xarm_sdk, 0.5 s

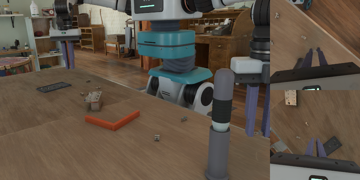R 471 -179 123, 0 0 -100, 77 -64 0, 13. L 338 619 66, 0 1 -100, -71 70 0, 23. Base. Camera 829 835 323, -55 -78 -30, -81 59 -5
right.set_servo_cartesian([470.7, -179.0, 123.4, 179.9, -0.3, 50.4])
right.set_gripper_position(84)
left.set_servo_cartesian([338.5, 619.4, 66.3, 179.8, 0.3, -134.4])
left.set_gripper_position(151)
base.move(0.0, 0.0, 0.0)

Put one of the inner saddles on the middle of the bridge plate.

right.set_servo_cartesian([470.7, -179.0, 123.3, 179.9, -0.3, 50.4])
left.set_servo_cartesian([342.3, 509.6, 96.1, 180.2, -0.1, -132.4])
left.set_gripper_position(0)
base.move(-0.1, 0.0, 0.0)
